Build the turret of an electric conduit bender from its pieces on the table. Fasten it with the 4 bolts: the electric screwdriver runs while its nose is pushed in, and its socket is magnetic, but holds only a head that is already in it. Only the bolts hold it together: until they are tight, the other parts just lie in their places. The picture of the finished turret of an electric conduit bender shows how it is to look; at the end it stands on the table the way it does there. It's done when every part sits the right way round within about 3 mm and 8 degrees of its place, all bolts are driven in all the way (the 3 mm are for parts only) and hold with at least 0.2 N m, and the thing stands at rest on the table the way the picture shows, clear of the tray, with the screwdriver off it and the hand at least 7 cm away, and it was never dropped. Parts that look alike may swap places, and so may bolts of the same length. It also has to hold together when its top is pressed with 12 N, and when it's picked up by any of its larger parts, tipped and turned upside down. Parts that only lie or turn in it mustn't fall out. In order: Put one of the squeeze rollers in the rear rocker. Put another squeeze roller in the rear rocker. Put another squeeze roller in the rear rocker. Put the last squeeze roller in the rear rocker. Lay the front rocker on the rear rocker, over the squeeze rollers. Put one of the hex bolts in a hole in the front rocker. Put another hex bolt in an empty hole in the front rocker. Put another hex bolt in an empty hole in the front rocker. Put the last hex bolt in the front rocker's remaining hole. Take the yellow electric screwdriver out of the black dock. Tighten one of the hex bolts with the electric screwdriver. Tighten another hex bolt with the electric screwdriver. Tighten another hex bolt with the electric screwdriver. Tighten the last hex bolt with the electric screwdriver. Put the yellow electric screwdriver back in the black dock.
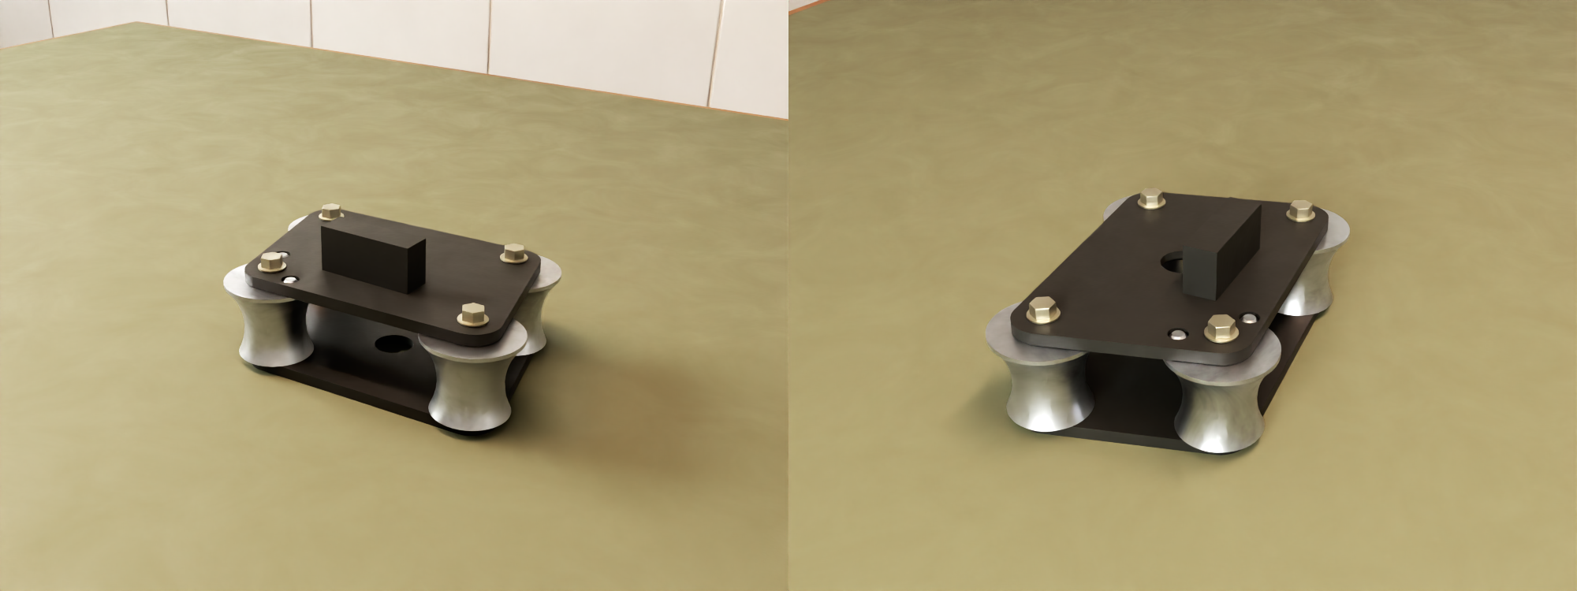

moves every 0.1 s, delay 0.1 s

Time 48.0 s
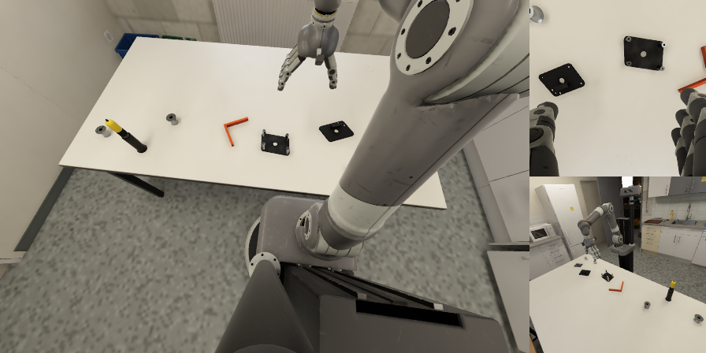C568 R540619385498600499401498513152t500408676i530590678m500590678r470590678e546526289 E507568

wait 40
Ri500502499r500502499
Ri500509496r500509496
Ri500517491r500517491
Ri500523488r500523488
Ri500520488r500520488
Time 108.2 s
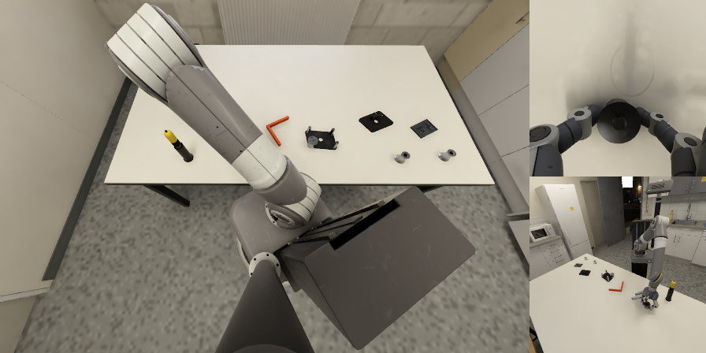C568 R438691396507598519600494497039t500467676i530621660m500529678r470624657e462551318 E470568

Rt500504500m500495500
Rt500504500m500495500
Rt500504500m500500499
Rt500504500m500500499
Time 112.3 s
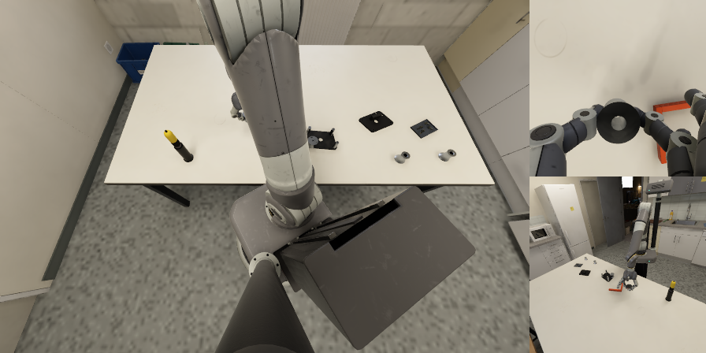C568 R486670392500598520595494530027t500474675i530594676m500523678r470594676e499529311 E470568

R552494496500490500500
R553494496500490499500
R552494497500490499500
R552495497500490499500
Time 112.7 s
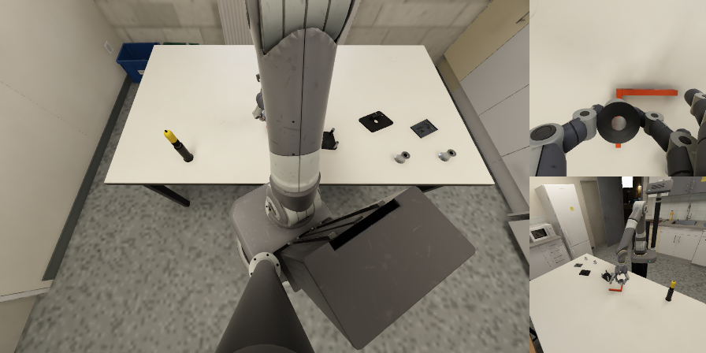C568 R509668391496598520589494545027t500474675i530594676m500523678r470594676e511526309 E470568

R553495498500490500500
R553494498499490500500
R552494499499489499500
R550495498500490499500
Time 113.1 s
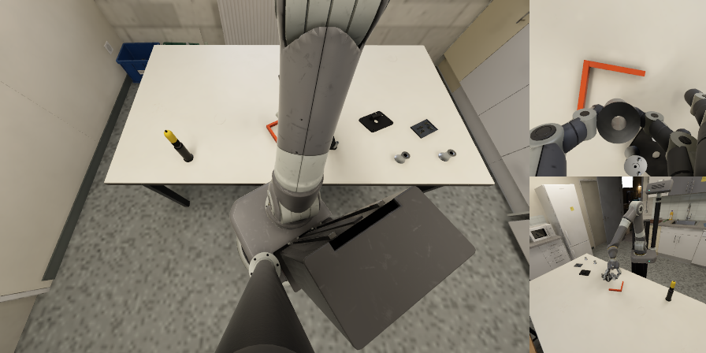C568 R533665389493598519581494559027t500474675i530594676m500523678r470594676e519526309 E470568

R545499498500491499500m500470488
R538504497500493500500
R527511498500495500500
R518515499500497499500m500470487
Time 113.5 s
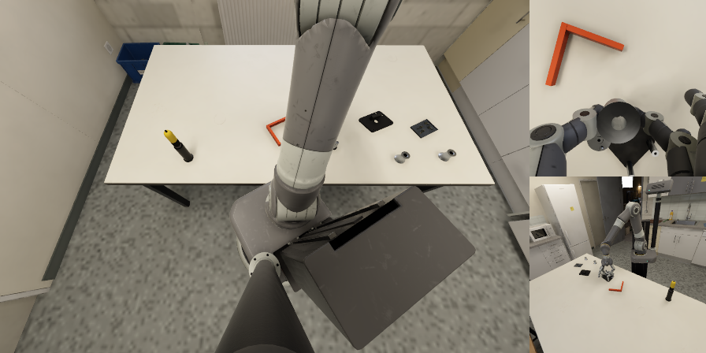C568 R552665388491598518572494569027t500474675i530594676m500523678r470594676e525527314 E470568

R510518499500498499500
R505519499
R503517499
R501512500
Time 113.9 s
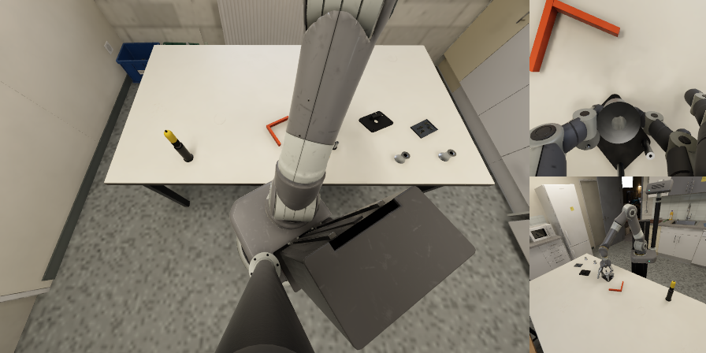C568 R558674388490598517569494572027t500474675i530594676m500523678r470594676e528530321 E470568

R500506500
hold
hold
hold
